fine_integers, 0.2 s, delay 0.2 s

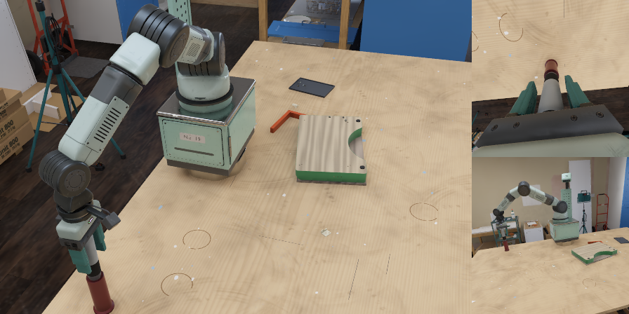R -36 -599 927, 2 0 -100, 7 -100 0, 57. Camera 557 -1236 1749, -30 76 -58, 94 34 -5
-3572,-59944,92745,-31361,-1039,-345,5655

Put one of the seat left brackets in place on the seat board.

-3514,-60032,99386,-31375,-1044,-283,5680
